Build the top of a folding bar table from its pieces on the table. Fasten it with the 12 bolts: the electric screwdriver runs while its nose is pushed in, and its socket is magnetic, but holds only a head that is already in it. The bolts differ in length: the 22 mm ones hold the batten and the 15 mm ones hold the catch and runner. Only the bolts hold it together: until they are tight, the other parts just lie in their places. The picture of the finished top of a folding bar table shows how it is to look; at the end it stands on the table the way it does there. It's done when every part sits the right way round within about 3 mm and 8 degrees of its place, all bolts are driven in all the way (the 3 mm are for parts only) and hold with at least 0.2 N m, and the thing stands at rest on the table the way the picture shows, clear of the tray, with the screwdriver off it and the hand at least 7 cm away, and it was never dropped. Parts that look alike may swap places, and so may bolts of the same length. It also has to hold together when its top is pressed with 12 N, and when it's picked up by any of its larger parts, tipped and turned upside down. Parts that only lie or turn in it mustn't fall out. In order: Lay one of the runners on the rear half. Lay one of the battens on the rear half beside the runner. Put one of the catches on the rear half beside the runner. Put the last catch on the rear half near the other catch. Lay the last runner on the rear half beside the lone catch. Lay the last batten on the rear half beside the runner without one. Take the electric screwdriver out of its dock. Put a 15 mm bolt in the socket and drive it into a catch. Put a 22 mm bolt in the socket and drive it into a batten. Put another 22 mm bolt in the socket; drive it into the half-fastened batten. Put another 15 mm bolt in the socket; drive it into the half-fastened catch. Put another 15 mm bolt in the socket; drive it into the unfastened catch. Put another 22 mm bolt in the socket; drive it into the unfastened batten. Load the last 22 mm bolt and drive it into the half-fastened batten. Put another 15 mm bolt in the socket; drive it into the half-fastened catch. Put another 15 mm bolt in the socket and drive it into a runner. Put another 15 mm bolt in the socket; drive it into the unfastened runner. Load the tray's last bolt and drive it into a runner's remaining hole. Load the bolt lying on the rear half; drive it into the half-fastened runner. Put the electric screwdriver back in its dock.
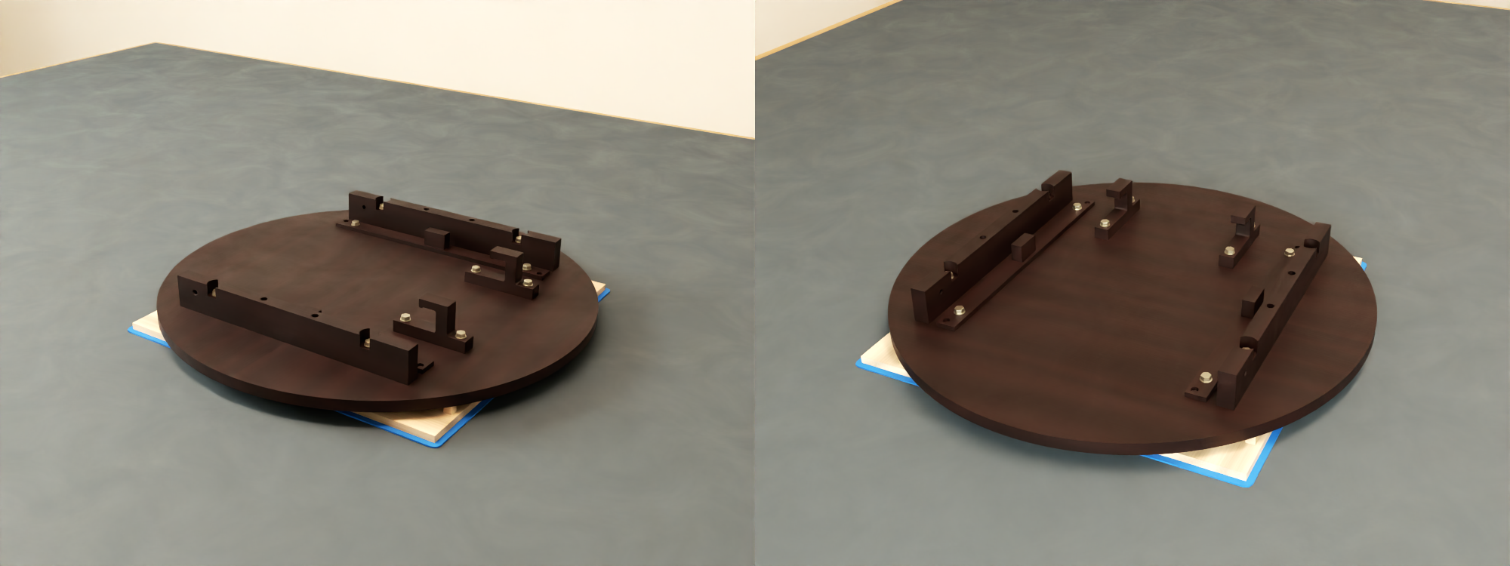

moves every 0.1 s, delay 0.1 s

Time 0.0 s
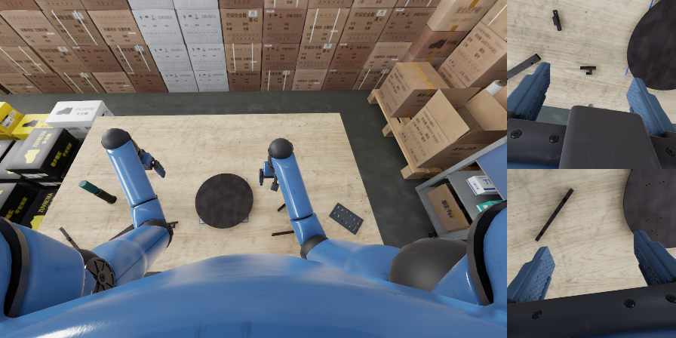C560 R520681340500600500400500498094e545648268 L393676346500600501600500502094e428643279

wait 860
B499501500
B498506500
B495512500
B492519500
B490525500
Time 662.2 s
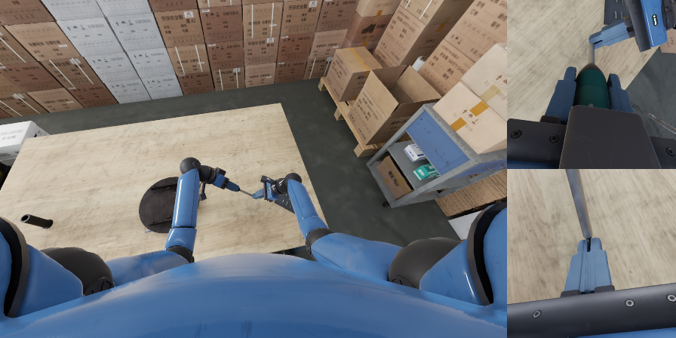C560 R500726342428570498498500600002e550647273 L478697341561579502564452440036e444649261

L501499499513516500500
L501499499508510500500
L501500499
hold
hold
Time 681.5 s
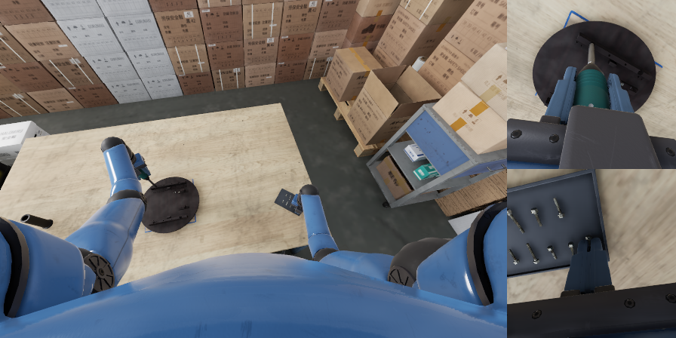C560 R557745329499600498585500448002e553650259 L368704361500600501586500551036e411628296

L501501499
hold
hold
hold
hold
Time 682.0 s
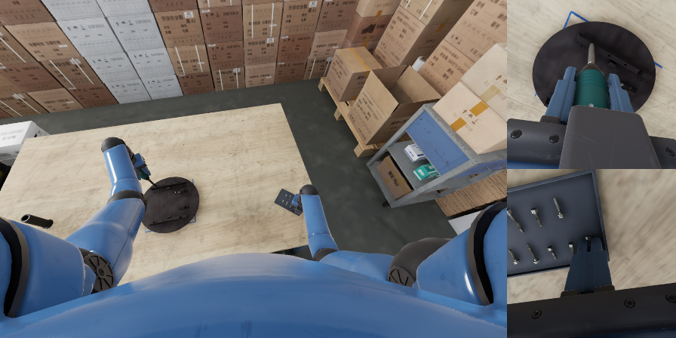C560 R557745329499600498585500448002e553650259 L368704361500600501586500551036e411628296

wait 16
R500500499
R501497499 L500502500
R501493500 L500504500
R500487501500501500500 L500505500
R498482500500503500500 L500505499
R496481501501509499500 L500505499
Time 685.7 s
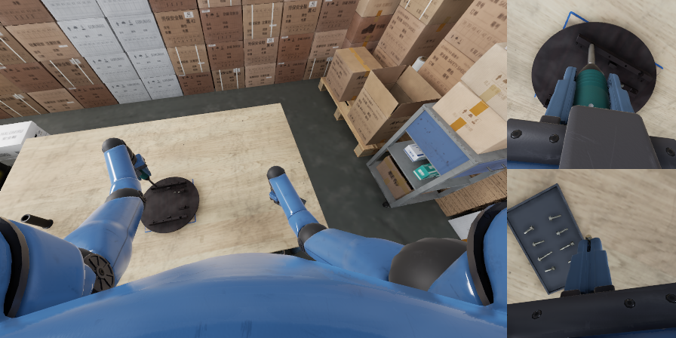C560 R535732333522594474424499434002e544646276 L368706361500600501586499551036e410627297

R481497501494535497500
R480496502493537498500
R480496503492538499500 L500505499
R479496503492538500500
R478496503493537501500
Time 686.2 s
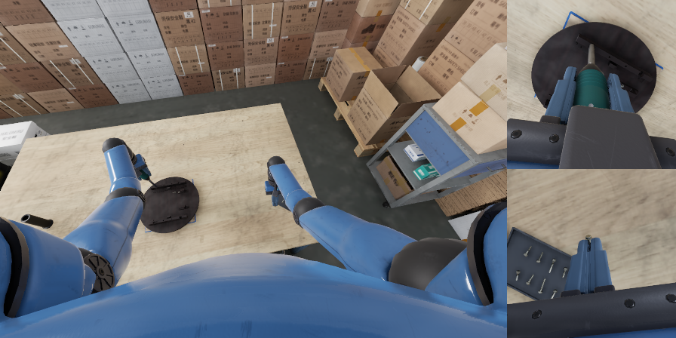C560 R525730334500588453400499498002e541638293 L368706361500600500586499551036e410627297

R478497504493537501500 L501505499
R478497505493538502500
R478497506494538504500
R478497507494537505500
R478496507495537506500 L500505499
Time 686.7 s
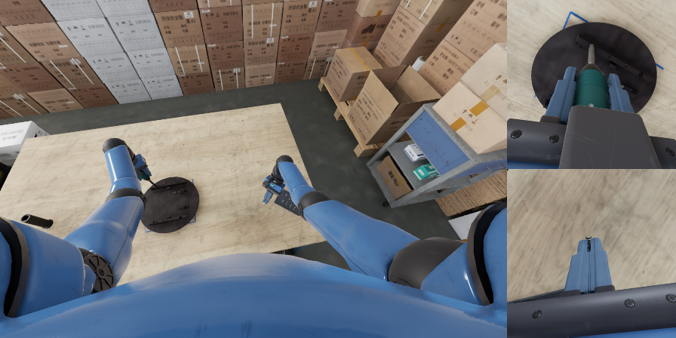C560 R511728337458580457428500569002e545636296 L368706361500600500586500551036e410627297

R478496508496538506500
R479497508497537506500
R482497508498534507500
R484498508498530506500 L500505499
R489499506499522504500
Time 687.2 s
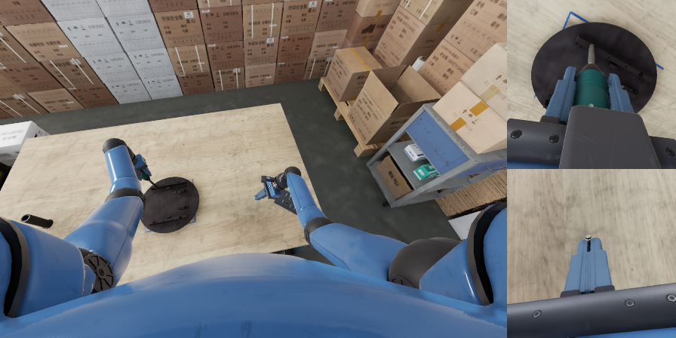C560 R502726341432572486481500598002e549644281 L368706361500600501586500551036e410627297

R493499504500513503500
R496500502500506502500
hold
L500505499
R500500500501500499500
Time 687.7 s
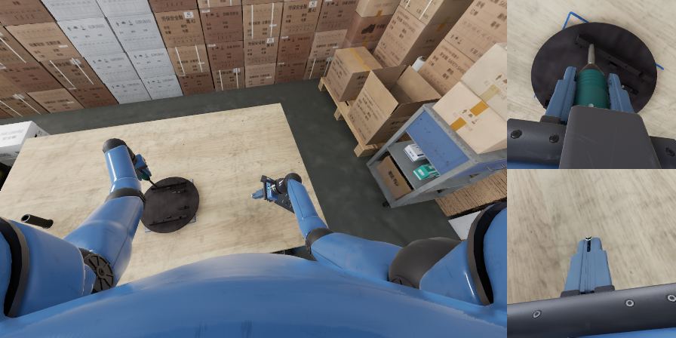C560 R499726342428569498498501600002e549647273 L368706361500600501586500551036e410627297

L500505499
R499500500500500500500
hold
hold
hold
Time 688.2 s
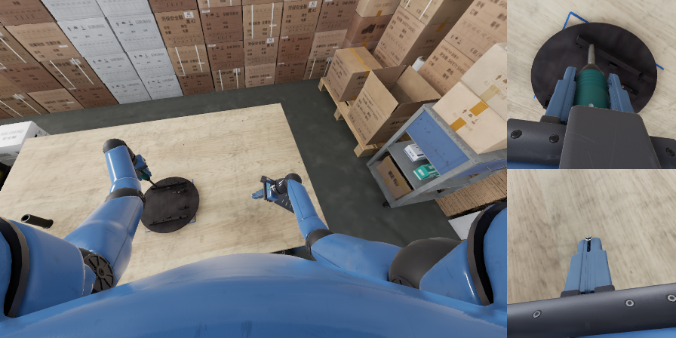C560 R499726342428569499498500600002e549647272 L368707361500600501586499551036e410627297

hold
hold
hold
hold
hold
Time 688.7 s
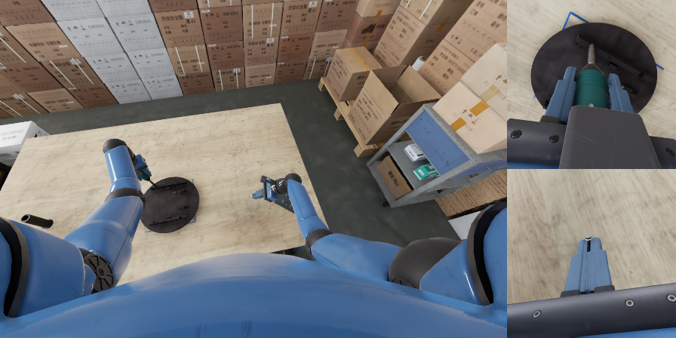C560 R499726342428569499498500600002e549647272 L368707361500600501586499551036e410627297

hold
hold
hold
hold
hold
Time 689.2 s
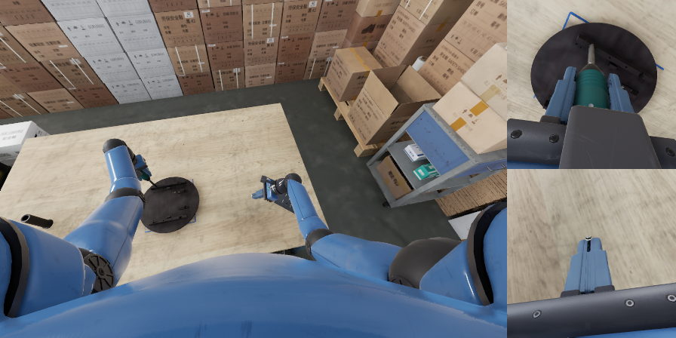C560 R499726342428569499498500600002e549647272 L368707361500600501586499551036e410627297

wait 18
L500502499
L500499499
L501494499
L503490499
L511483498499500498500
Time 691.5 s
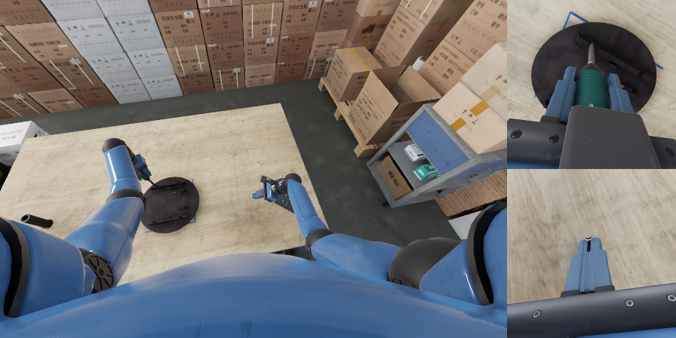C560 R500726342428570499498500600002e550647272 L368705360500600501586500551036e412628295

L522480495500500496500
L533486493500500494500
L541491492500500492500
L547493492500500491500
L550495492500500490500
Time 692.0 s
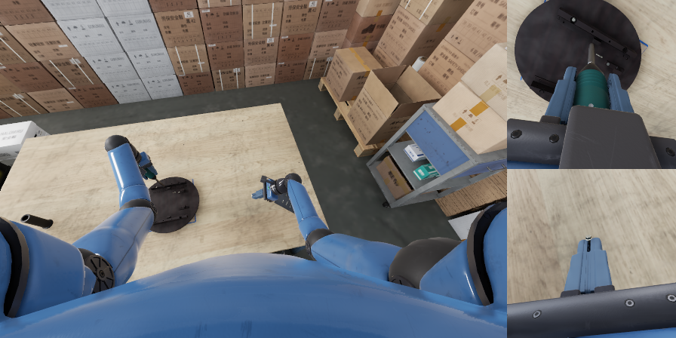C560 R500726342428570499498500600002e550647272 L381699358508600500586493551036e418634290

L552496492500500490500
L552496491500500490500
L551495491500500490500
L550495491500500491500
L551495491501500491500
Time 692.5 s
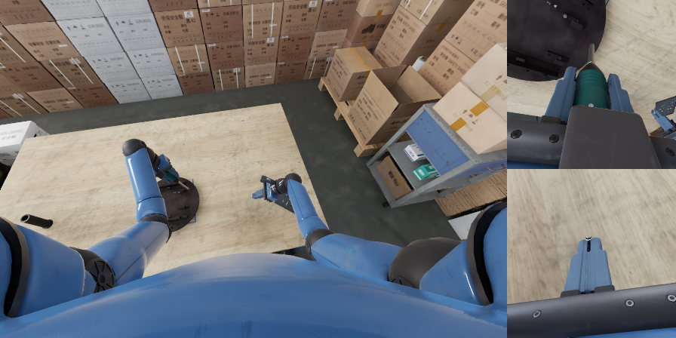C560 R500726342428570499498500600002e550647272 L412696353527596500583476551036e430643279

L553495491501500490500
L553496491500499489500
L553496491500499489500
L551495491500500490500
L549494491500500491500
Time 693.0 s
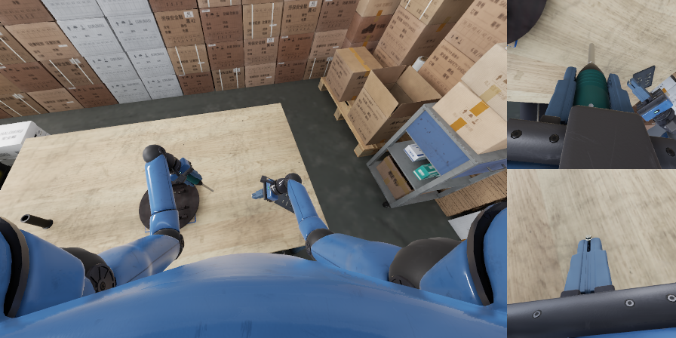C560 R500726342428570499498500600002e550647272 L438695348543590501577463552036e437646271

L550494491501500490500
L551495491501500490500
L545495493500500491500
L536496494500500493500
L525496496500500494500
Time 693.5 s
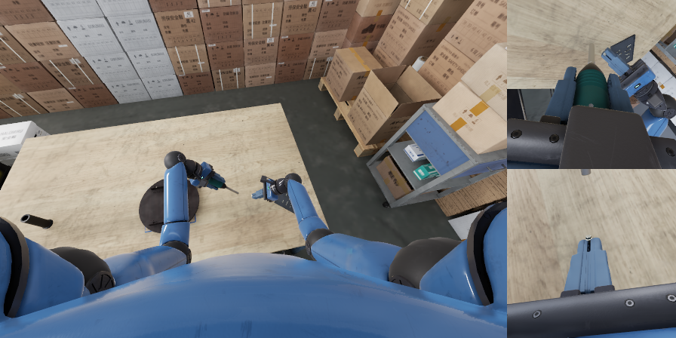C560 R500726342428570499498500600002e550647272 L466692343558581501570450551036e443649263

L516497497500500496500
L507498500
L502499500
hold
hold
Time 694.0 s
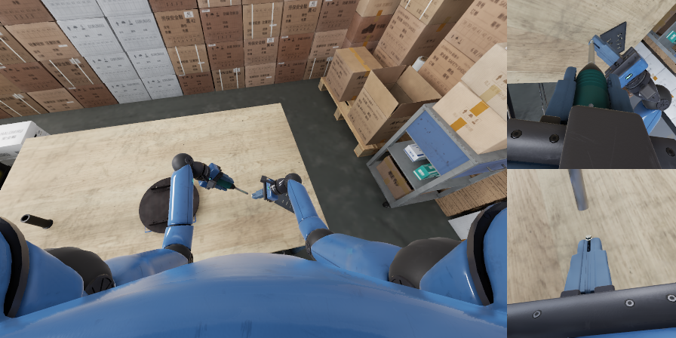C560 R500726342428570499498500600002e550647272 L473692342562579501567447551036e443649262

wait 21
L502500499502501500500
L505503498504503500500
L507505498504505500500
L508507499504506500500
L507507500504505500500
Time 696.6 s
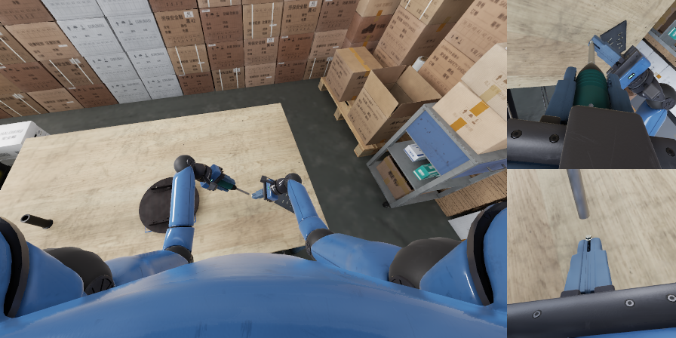C560 R500726342428570499498500600002e550647272 L474693341562579501570445546036e444649261

L506506500504505500500
R501499500 L504504499504505500500
L502502500504505499500
R500499499 L502501500504506499500
L502501500505506500500
